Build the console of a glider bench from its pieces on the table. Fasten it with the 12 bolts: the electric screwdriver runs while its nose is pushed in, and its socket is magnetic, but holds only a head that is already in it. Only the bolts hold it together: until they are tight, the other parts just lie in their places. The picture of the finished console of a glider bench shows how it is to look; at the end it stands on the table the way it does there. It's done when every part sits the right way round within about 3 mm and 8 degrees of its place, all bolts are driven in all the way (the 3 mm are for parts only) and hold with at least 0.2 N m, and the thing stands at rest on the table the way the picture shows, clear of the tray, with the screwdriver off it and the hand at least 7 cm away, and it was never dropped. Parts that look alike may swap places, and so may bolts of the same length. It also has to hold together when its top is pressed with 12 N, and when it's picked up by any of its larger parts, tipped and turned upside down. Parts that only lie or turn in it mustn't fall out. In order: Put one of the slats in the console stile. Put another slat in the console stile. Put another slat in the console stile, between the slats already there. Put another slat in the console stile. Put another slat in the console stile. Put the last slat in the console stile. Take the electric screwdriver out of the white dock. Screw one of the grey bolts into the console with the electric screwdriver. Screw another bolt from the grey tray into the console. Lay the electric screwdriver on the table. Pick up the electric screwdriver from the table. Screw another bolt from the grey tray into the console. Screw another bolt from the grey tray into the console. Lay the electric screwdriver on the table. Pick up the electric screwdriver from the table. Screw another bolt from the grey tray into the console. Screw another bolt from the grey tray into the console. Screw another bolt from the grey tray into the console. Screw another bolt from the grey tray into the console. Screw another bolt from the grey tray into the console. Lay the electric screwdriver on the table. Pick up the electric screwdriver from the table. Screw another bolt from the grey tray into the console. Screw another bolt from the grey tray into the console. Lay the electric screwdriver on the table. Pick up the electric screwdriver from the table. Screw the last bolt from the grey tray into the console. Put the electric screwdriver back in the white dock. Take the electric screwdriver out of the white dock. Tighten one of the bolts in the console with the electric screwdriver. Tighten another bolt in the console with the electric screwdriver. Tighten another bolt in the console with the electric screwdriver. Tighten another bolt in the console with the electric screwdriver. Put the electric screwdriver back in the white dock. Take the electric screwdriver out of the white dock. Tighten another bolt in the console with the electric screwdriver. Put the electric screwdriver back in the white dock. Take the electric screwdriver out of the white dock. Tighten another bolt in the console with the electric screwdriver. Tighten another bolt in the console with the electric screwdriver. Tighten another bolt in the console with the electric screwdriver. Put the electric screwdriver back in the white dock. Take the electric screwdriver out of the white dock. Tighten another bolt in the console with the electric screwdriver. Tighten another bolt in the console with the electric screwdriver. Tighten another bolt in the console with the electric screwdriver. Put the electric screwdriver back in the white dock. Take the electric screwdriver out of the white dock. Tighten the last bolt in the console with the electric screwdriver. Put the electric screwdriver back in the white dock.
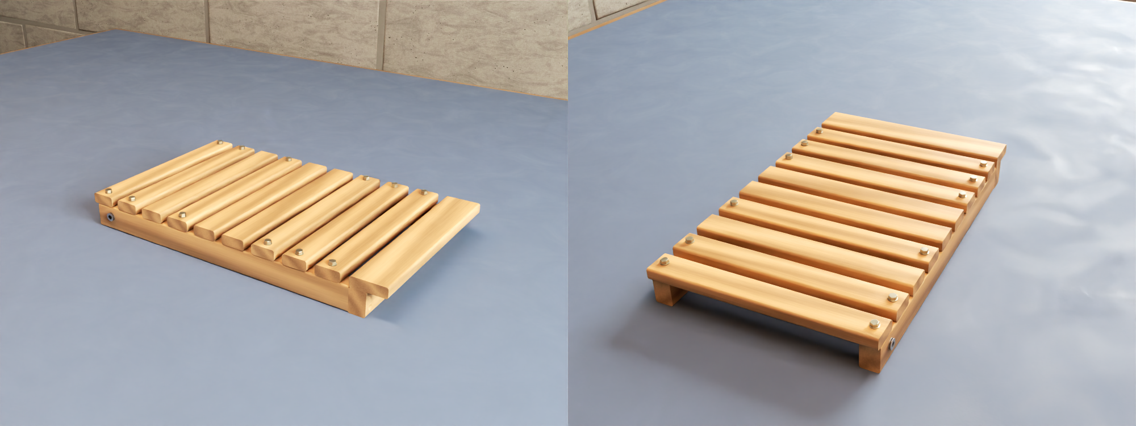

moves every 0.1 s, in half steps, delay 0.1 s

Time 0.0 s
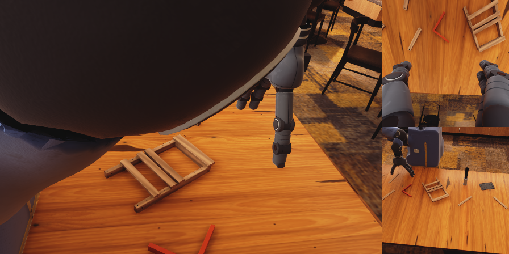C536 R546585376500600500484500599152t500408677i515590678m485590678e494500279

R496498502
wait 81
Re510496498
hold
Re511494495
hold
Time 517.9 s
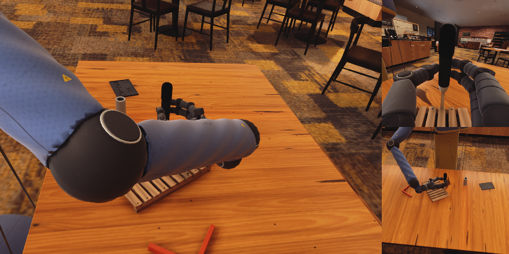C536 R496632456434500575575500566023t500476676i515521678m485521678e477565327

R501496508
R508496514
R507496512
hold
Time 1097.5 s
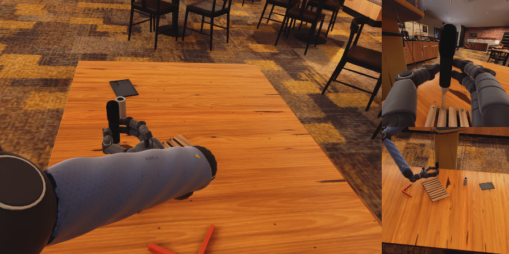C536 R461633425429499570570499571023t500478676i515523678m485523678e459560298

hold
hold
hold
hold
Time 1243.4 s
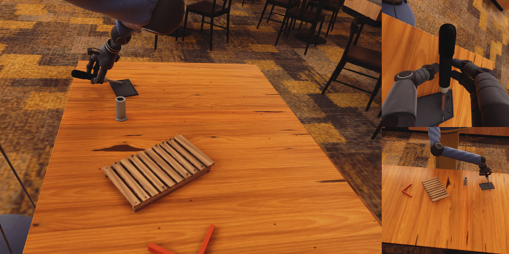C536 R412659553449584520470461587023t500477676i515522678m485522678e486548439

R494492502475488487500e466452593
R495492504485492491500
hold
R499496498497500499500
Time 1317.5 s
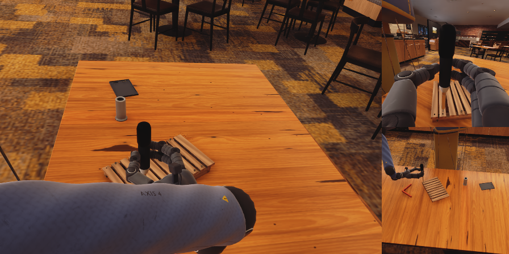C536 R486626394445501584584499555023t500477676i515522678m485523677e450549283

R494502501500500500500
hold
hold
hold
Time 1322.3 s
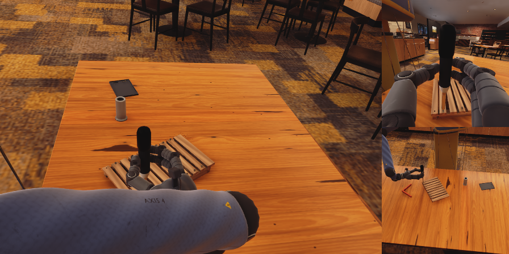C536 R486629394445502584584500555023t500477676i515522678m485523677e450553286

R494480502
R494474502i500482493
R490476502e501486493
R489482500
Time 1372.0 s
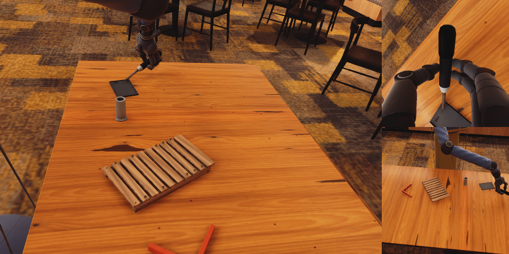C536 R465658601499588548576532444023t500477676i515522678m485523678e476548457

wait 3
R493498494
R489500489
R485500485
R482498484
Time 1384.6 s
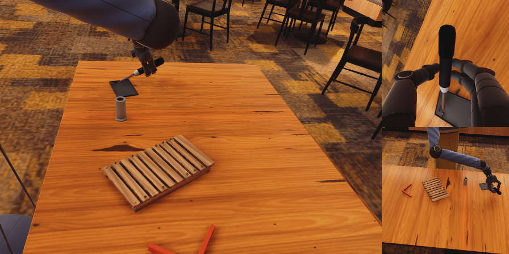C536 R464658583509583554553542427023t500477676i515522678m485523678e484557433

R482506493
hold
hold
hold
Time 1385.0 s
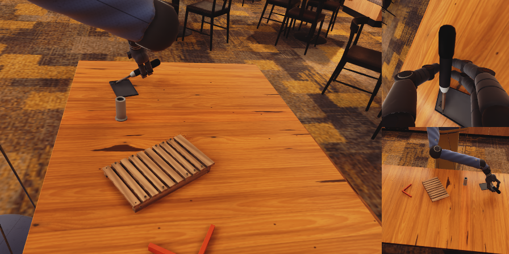C536 R462659582509583554554542427023t500477676i515522678m485523678e484558433

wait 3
R495496498
R492496497
R492500497
R493502499
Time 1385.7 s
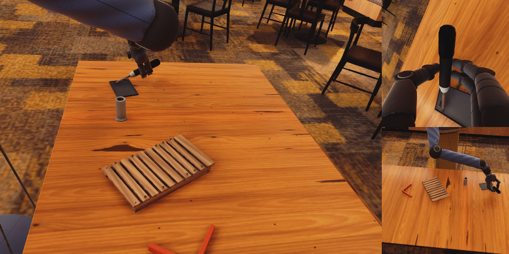C536 R461659582509583555554542427023t500477676i515522678m485523678e484558433

hold
R495498498
hold
hold
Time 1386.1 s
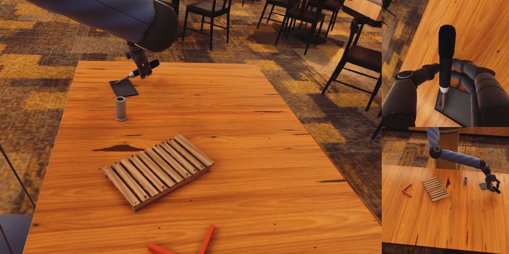C536 R460660582509583554554542427023t500477676i515522678m485523678e484559433

hold
hold
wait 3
R496496500
hold
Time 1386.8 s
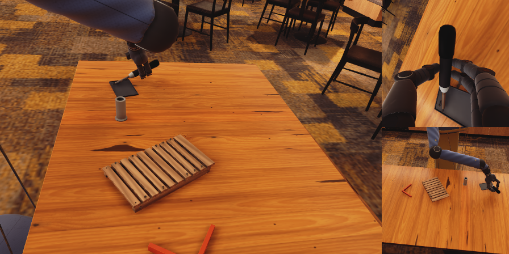C536 R460660582509583555554542427023t500477676i515522678m485523678e484559432

hold
hold
hold
hold
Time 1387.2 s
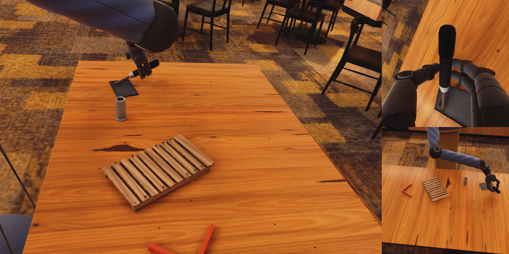C536 R460660582509583555554542427023t500477676i515522678m485523678e484559432

hold
hold
R501494502
R508494503
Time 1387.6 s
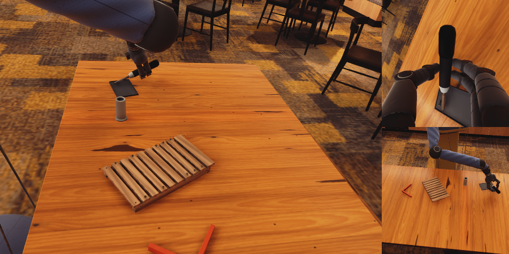C536 R460660582509583554554542427023t500477676i515522678m485523677e484559432

R518492507504498500500
R524490511510496502500
R524488510513494505500
R518490506513494505500
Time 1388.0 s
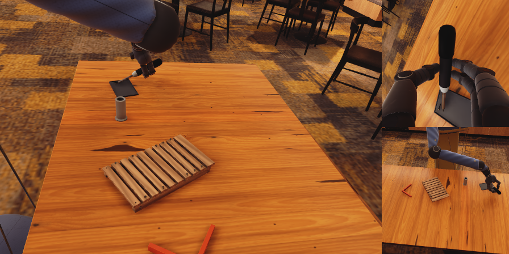C536 R464659584506581558555546430023t500477676i515522678m485523678e485558431

R510492502510498504500
hold
hold
hold
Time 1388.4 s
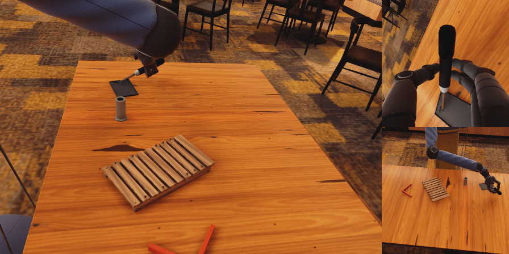C536 R466658584503578563554552434023t500477676i515522678m485523678e486559427

hold
hold
hold
hold
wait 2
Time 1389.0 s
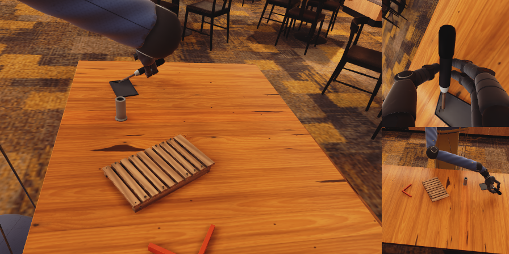C536 R466658584503578563554552434023t500477676i515522678m485523678e486560426

hold
hold
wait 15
R497494499
R499478498
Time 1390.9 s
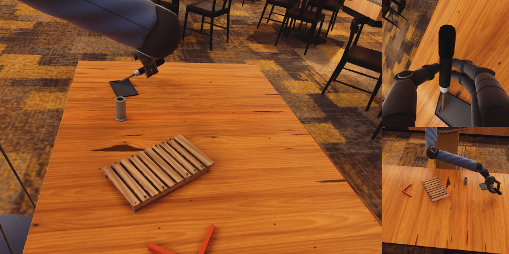C536 R466658584503578563554552434023t500477676i515522678m485523678e486560426

R500458496499502503500
R500442478501512517500
R498438455503522532500
R504444438505532542500
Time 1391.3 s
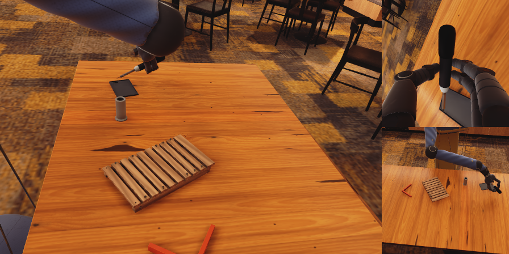C536 R467651582501578563549554432023t500477676i515522678m485523678e488557423

R509452429503538549500
R508460423501540554500
R505464420500540556500
R500468418499542559500
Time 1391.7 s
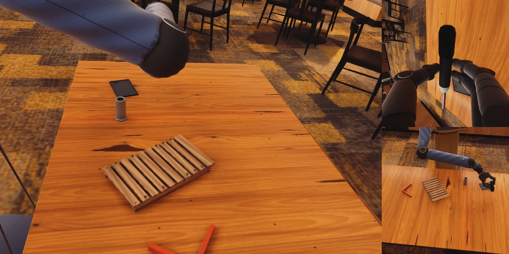C536 R468640567492575566507566425023t500477676i515522678m485523678e491561403

R495468417498542562500
R494472415496542562500
R496476413494542563500
R495476411491540565500
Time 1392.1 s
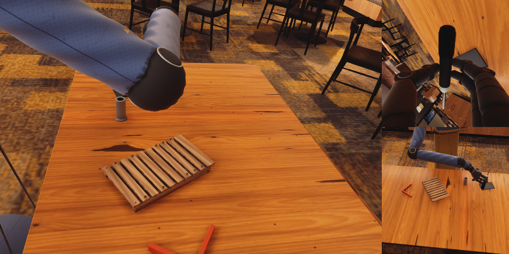C536 R468634548481570569455556431023t500477676i515522678m485523678e489568380

R496476413489538566500
R494482414489538566500
R489490413487538566500
R489498413484536565500
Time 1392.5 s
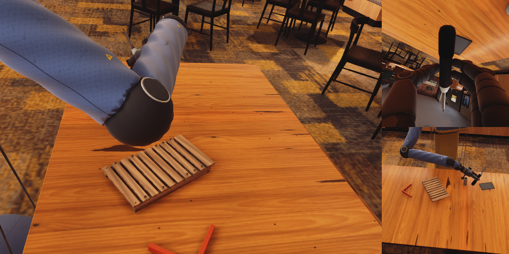C536 R467629529470563572417519448023t500477676i515522678m485523678e484572359

R492504414482532566500
R493504416482532566500
R493502418480530565500
R492504419479528563500
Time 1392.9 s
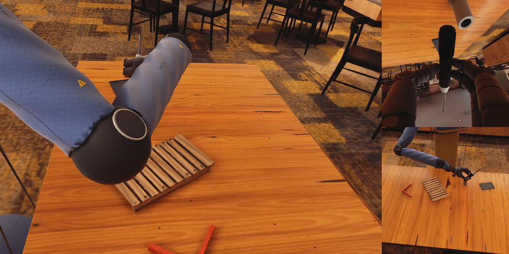C536 R465630507459554574410463477023t500477676i515522678m485523677e474576337

R491508423479526559500
R491510428479522557500
R494510431480520554500e475494452
R497508432480518554500
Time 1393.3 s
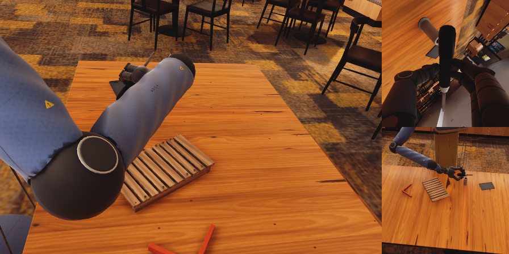C536 R464631492452546574430429499023t500477676i515522678m485523677e469576326

R499502431478518555500
R495494428476516556500
R493482427474516557500
R493474427472516557500
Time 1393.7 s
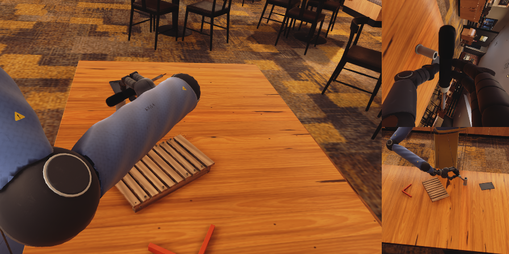C536 R463632477445537575467408521023t500477676i515522678m485522677e463574315

R495468426472514557500
R499466426472512557500
R502468428470510558500
R503468431471508556500
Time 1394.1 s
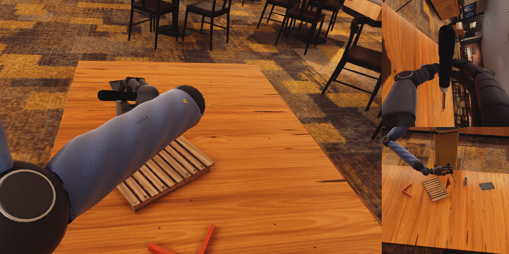C536 R463625458439526574517412545023t500477676i515522678m485522677e456569302

R501470432473506553500
R499474435474504550500
R498478438474504550500
R498482440473502549500
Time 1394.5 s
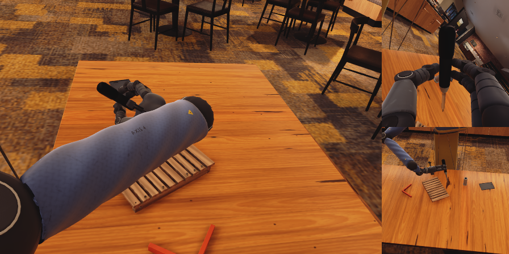C536 R464620444434518573547434558023t500477676i515522678m485522677e454565296

R501488441473502549500
R502496443472500547500
R502506443473498544500
R500512450476498541500
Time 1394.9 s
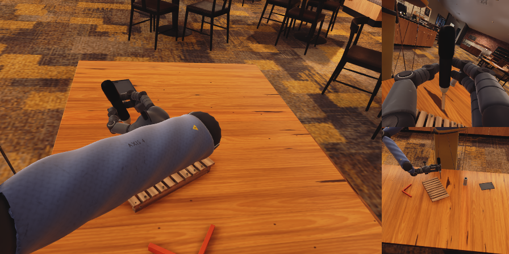C536 R464618431431509572567469568023t500477676i515522678m485522677e451563292

R496518456479498537500e518486507
R495524472486498523500e526480511
R497526488493498509500
R495516498
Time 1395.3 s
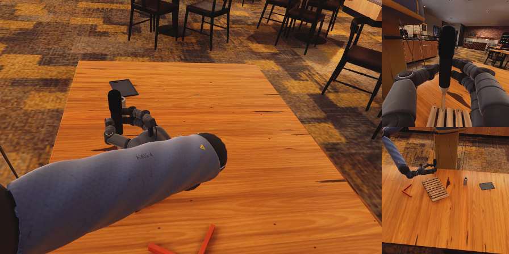C536 R465622421430501571571498570023t500477676i515522678m485523677e453560292

R496504502
hold
hold
R496496500
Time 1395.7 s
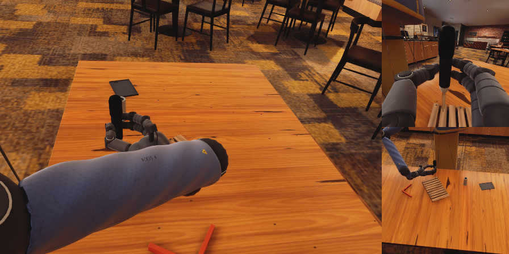C536 R465625420429501571571500571023t500477676i515522678m485523677e454561293

hold
hold
hold
hold
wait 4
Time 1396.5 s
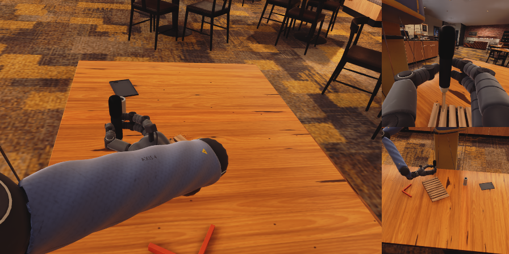C536 R465625420429501570570500571023t500477676i515522678m485523677e454560293

hold
hold
hold
hold
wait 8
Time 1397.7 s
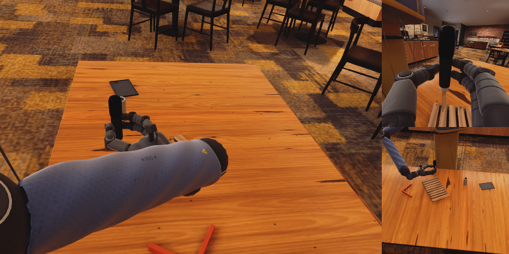C536 R465625420429501570570500571023t500477676i515522678m485523677e454560293

hold
hold
hold
hold
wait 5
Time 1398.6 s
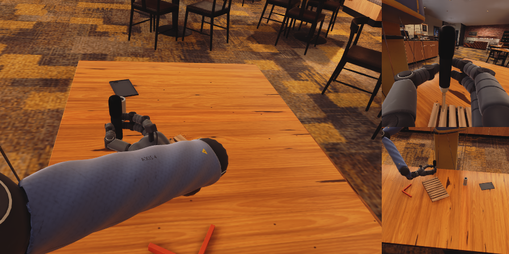C536 R465625420429501570570500571023t500477676i515522678m485523677e454560293

hold
hold
hold
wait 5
R488496503
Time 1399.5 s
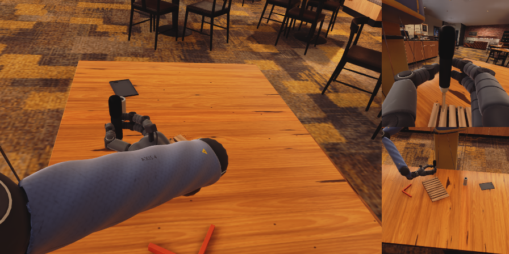C536 R465625420429501570570500571023t500477676i515522678m485523677e454560293

R476500504
R463502505
R455502506
R457504507
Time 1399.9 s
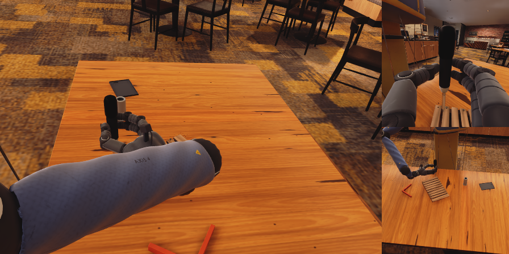C536 R461625421429501570570500571023t500477676i515522678m485523677e452561292

R472508505
R486508502
R494504501
hold
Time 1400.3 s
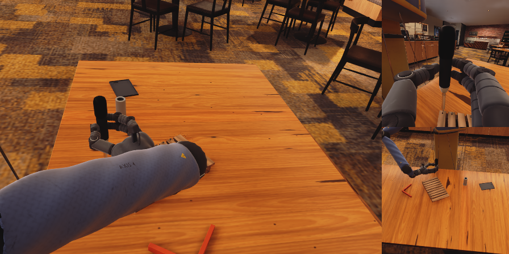C536 R454627422429501570570500571023t500477676i515522678m485523677e449563290

hold
hold
hold
hold
R496498500
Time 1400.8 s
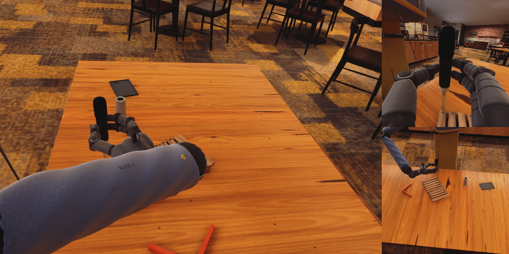C536 R454628422429501570570500571023t500477676i515522678m485523677e449563290

R497502499
R497504499
R496502502
R496500502
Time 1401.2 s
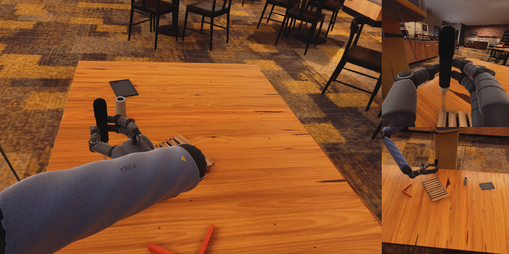C536 R454629421429501570570500571023t500477676i515522678m485523677e449563290

hold
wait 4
R496498502
R496502502
R496504500
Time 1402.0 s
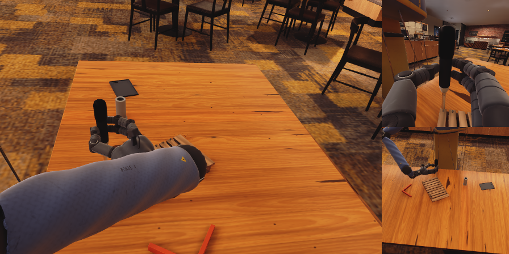C536 R454630422429501570570500571023t500477676i515522678m485523677e449563291

R496506500
R496506502
R496502502
hold
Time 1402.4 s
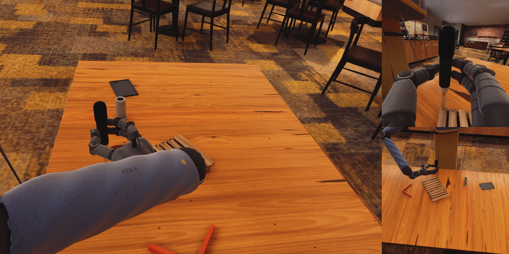C536 R454631422429501570570500571023t500477676i515522678m485523677e449564292

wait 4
R499498503
R503498503
R503496503
hold
